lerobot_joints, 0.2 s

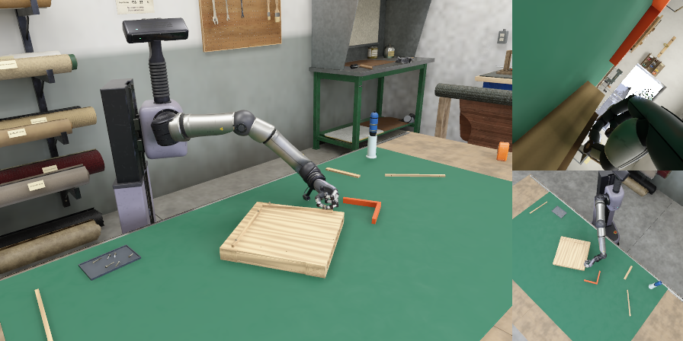R joints 102 19 6 57 -107 -71 52, 561 -475 55, -48 -84 -25, 87 -49 -2, 0, tips 15 34 90, 16 45 91, 5 36 58, -8 35 52. Torso joints 663. Base. Camera 187 -1597 654, 13 92 -37, 99 -15 -4
{"j1.pos": 101.7, "j2.pos": 19.0, "j3.pos": 6.4, "j4.pos": 57.3, "j5.pos": -106.6, "j6.pos": -70.7, "j7.pos": 51.8, "grip.pos": 0, "thumb_x.pos": 14.7, "thumb_y.pos": 34.3, "thumb_z.pos": 90.4, "index_x.pos": 15.8, "index_y.pos": 44.8, "index_z.pos": 91.4, "middle_x.pos": 5.1, "middle_y.pos": 36.5, "middle_z.pos": 58.3, "ring_x.pos": -8.2, "ring_y.pos": 34.8, "ring_z.pos": 51.7, "t1.pos": 663.2, "forward.pos": 0.0, "left.pos": 0.0, "turn_left.pos": 0.0}

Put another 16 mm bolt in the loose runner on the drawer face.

{"j1.pos": 102.5, "j2.pos": 19.1, "j3.pos": 6.2, "j4.pos": 58.1, "j5.pos": -106.6, "j6.pos": -70.7, "j7.pos": 51.8, "grip.pos": 0, "thumb_x.pos": 14.8, "thumb_y.pos": 35.3, "thumb_z.pos": 89.1, "index_x.pos": 15.8, "index_y.pos": 43.8, "index_z.pos": 91.0, "middle_x.pos": 5.0, "middle_y.pos": 36.5, "middle_z.pos": 58.4, "ring_x.pos": -8.2, "ring_y.pos": 34.7, "ring_z.pos": 50.9, "t1.pos": 663.2, "forward.pos": 0.0, "left.pos": -0.1, "turn_left.pos": 0.0}
